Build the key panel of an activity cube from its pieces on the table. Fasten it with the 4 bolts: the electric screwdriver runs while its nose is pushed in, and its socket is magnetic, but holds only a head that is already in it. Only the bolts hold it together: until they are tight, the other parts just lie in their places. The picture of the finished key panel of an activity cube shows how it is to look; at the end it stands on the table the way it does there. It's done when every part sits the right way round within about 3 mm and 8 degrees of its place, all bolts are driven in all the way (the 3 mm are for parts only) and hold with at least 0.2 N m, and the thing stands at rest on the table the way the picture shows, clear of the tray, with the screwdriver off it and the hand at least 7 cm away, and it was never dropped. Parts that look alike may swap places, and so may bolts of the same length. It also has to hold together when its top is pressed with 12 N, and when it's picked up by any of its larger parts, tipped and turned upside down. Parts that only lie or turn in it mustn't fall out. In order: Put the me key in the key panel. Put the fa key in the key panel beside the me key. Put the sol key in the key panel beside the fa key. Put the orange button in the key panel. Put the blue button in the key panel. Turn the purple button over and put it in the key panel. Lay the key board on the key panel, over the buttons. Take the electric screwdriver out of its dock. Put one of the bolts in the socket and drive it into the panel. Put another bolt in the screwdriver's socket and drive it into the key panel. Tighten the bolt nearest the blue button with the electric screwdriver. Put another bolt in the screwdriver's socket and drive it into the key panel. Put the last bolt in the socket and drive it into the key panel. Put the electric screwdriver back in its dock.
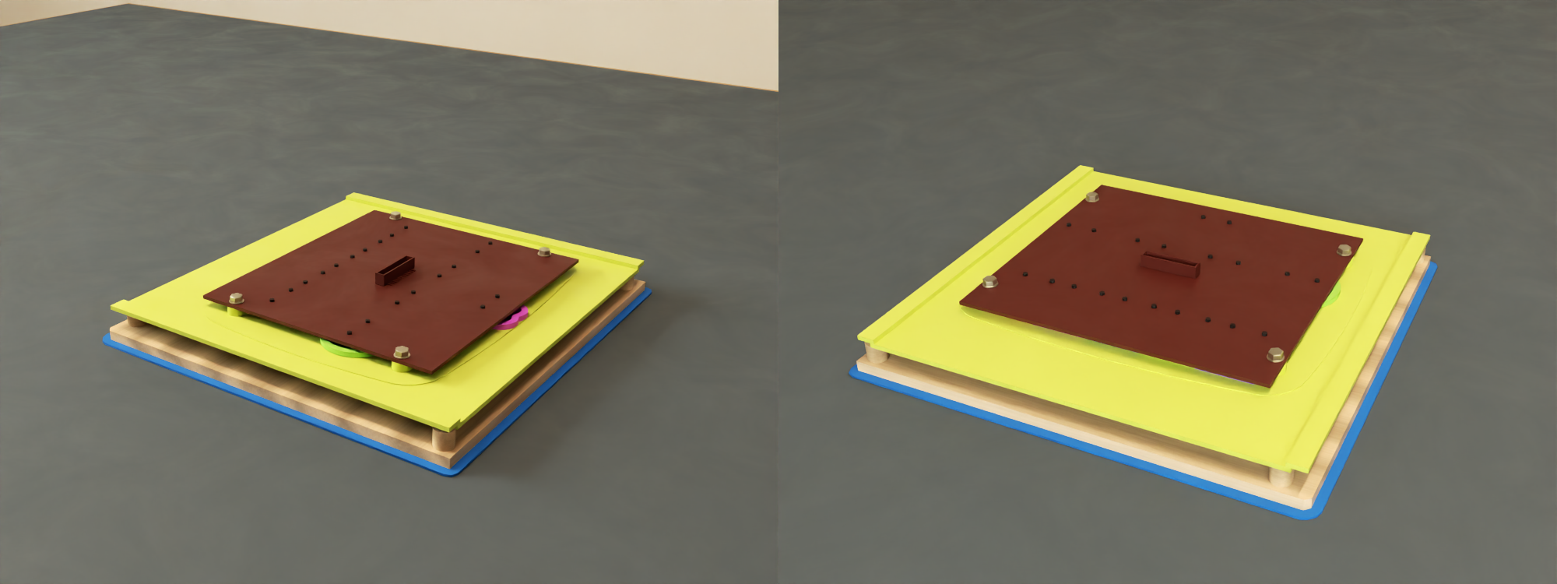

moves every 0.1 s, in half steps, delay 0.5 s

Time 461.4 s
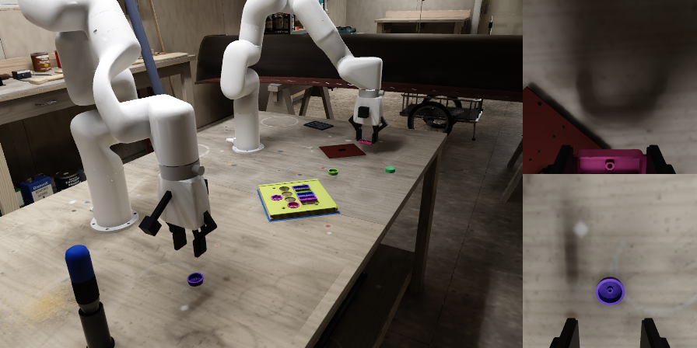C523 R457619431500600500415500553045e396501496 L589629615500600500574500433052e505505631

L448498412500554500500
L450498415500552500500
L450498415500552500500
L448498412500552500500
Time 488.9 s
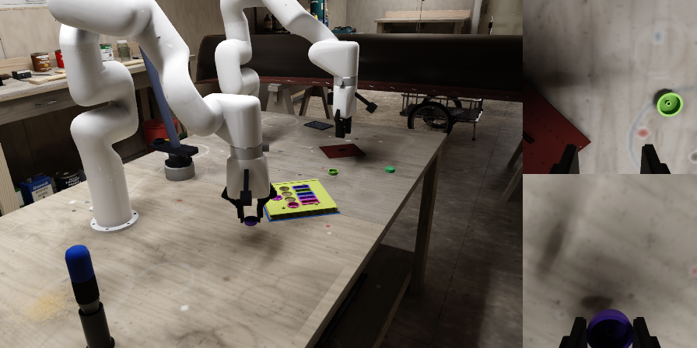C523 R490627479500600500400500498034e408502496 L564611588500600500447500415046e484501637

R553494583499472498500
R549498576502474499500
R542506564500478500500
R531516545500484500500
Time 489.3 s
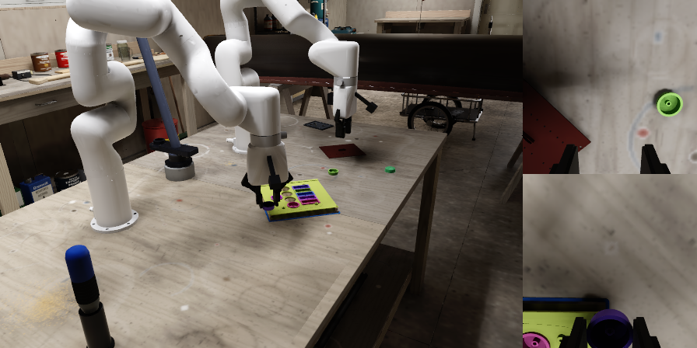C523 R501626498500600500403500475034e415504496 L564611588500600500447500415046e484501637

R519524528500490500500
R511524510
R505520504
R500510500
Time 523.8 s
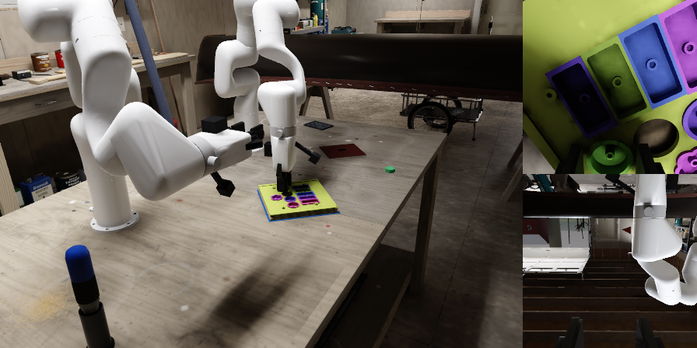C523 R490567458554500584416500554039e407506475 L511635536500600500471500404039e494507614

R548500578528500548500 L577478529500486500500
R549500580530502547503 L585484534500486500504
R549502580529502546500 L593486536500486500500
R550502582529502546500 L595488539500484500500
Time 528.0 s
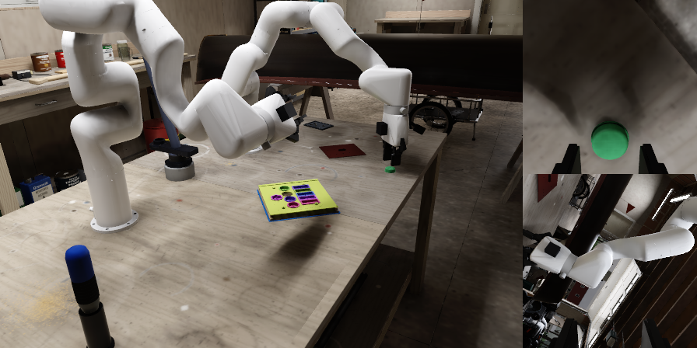C523 R517567502553500585457414527047e408503489 L601634572500600500523500403043e524519618

hold
hold
hold
hold
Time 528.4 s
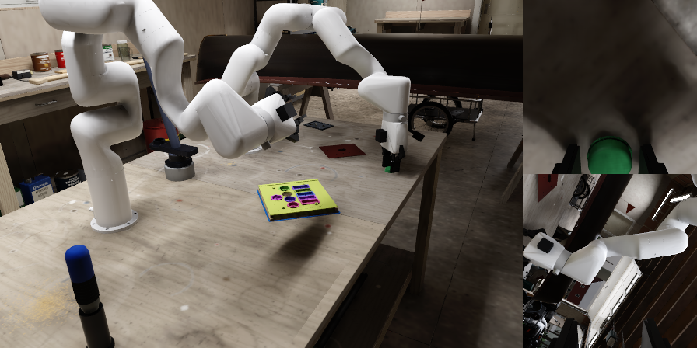C523 R517567502553500585457414527047e408503489 L601638572500600500523500403043e524520617

hold
hold
hold
L500500500500500500483
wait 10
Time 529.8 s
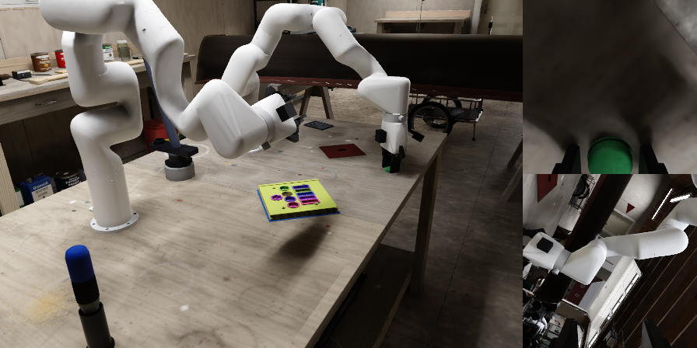C523 R517567502553500585457414527047e408503489 L601638572500600500523500403038e524520617

L500500500500500500493
L500500500500500500504
hold
hold
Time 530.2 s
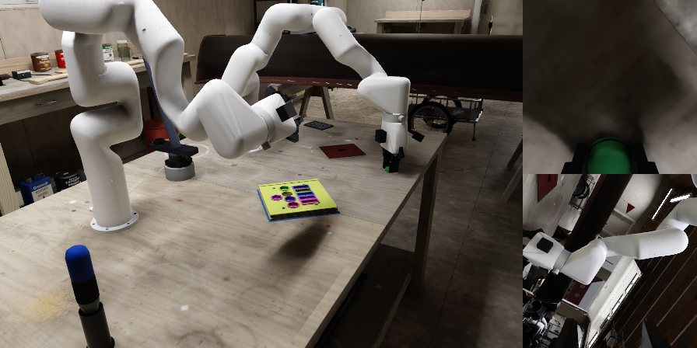C523 R517567502553500585457414527047e408503489 L601638572500600500523500403031e524520617

hold
hold
hold
hold
hold
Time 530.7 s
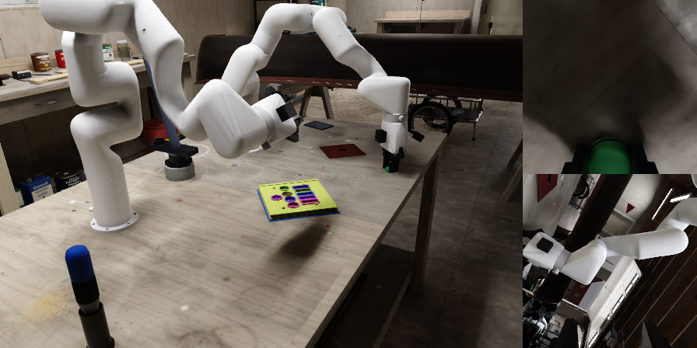C523 R517567502553500585457414527047e408503489 L601638572500600500523500403031e524520617

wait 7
L500496500
L500490500
L498478497498500501500
L491466493495500503500
L480452486491498508500
L466444478482496513500
L452444466473496518500
L442442460469494523500
L433440453464494526500
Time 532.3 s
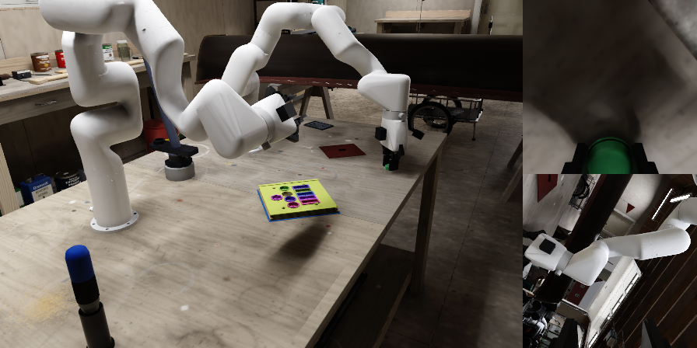C523 R517567502553500585457414527047e408503489 L600634571500600498523498403031e523518618

L430438451462494527500
L430440451463494528500
L431440450463494528500
L432442452463494528500
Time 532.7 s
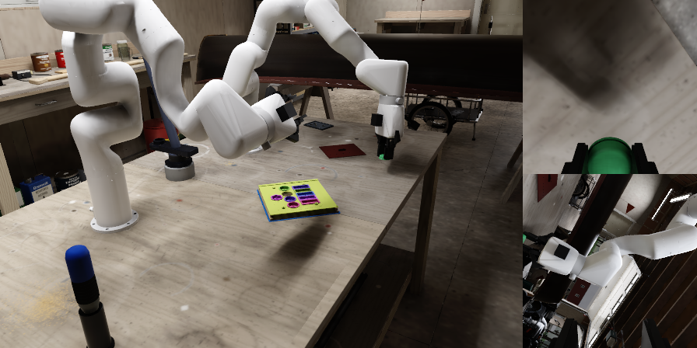C523 R517567501553500585457414527047e408503489 L591622565489598481527485405031e517512624

L432440454463494528500
L431438453464494530500
L431438453463494531500
L431436453463496531500
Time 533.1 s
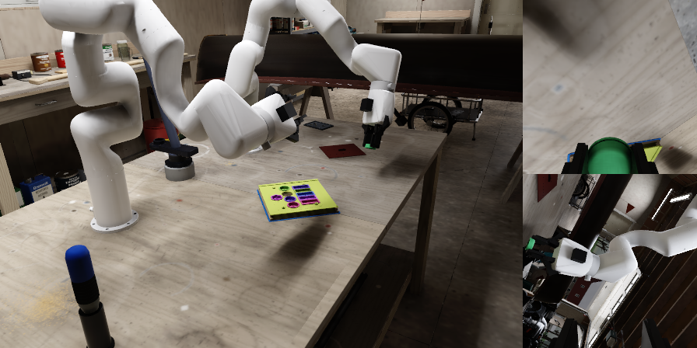C523 R517567502553500585457414527047e409503489 L576609554473586456536467413031e510508629

L432436454463496531500
L432434454464496530500
L433436456464498530500
L434436455464498530500
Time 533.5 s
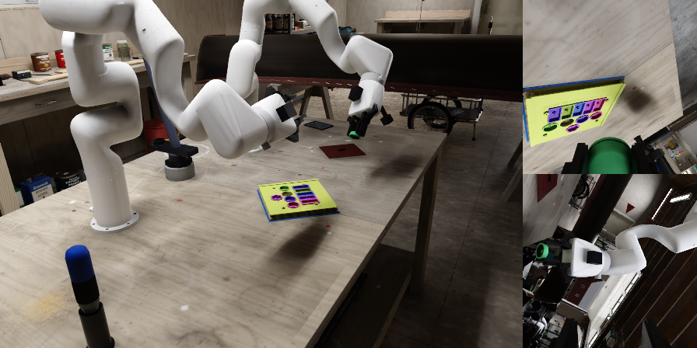C523 R517567502553500585457414527047e408503489 L562596544460564435548454425031e505505631

L432436454465498532500
L436442454468498528500
L440452454472500523500
L455466459480500517500
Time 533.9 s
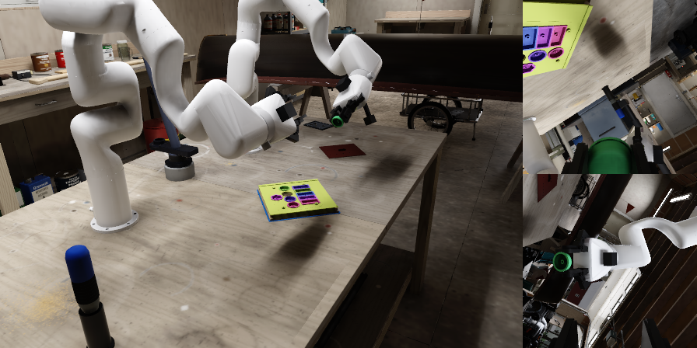C523 R517567502553500585457414527047e408503489 L547582535451537421560449439031e500504632

L461480460486500513500
L475492469
L483498480
L491498489
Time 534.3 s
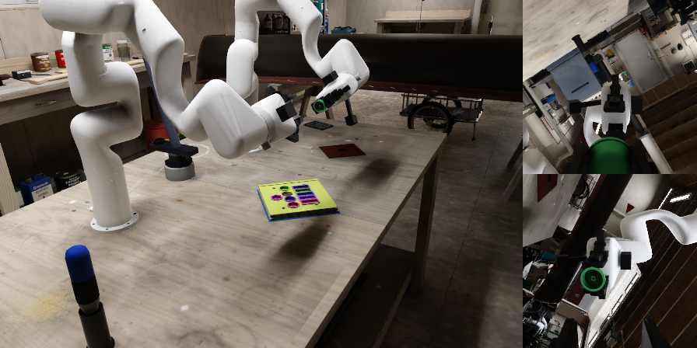C523 R517567502553500585457414527047e408503489 L534570525448508415571449451031e498503631

L497500495
hold
hold
hold
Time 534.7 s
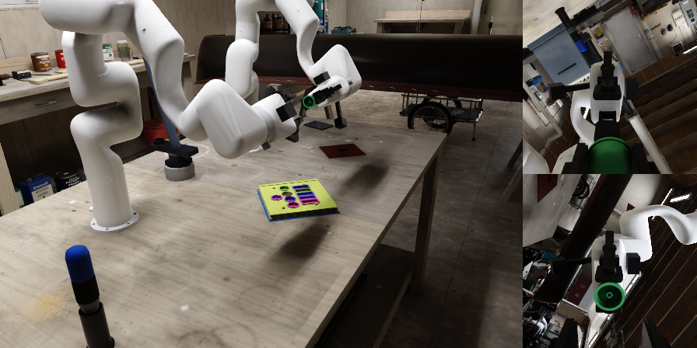C523 R517567502553500585457414527047e408503489 L528567518447500415574450454031e498504630

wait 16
R506500506
R511498515500500500503
R519498528502502499503
R526498540502504499503
R525500543502502499496
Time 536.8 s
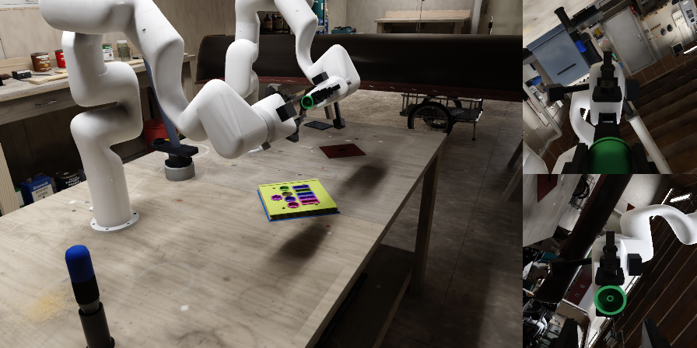C523 R517567501553500585457414527047e408503489 L528567518447500415574450454031e498504630

R521500532500502500500
R517500520
R510498517
hold
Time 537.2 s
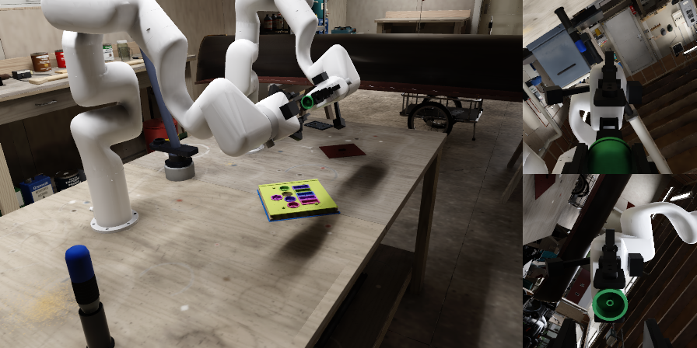C523 R520567507554499584457414527050e409503490 L528567518447500415574450454031e498504630

R501500502
hold
hold
hold
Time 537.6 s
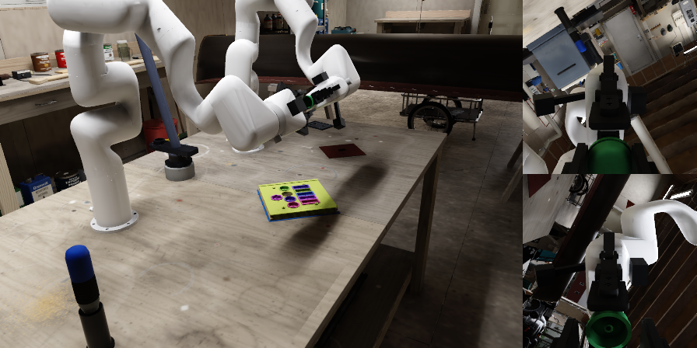C523 R524567512554499584457414527045e410503490 L528567518447500415574450454031e498504630

hold
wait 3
R500500500500500500482
hold
hold
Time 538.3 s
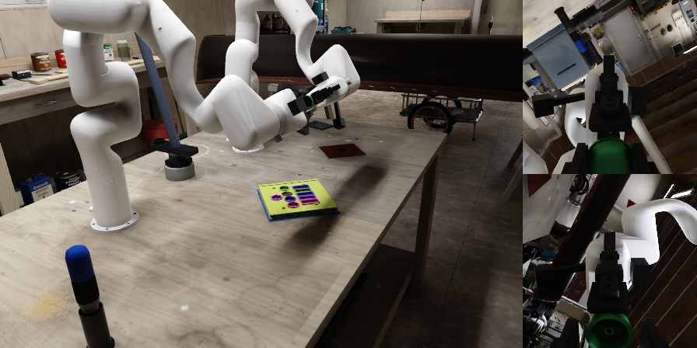C523 R524567513555499584457414527045e410503491 L528567518447500415574450454031e498504630

hold
hold
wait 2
R500500500500500500490
hold
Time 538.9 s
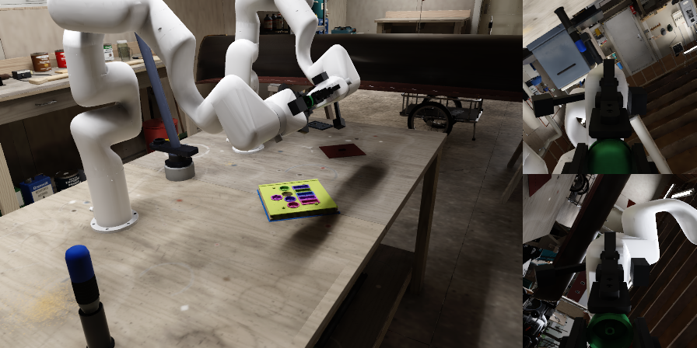C523 R524567512555499584457414527034e410503491 L528567518447500415574450454031e498504630

hold
hold
hold
hold
hold
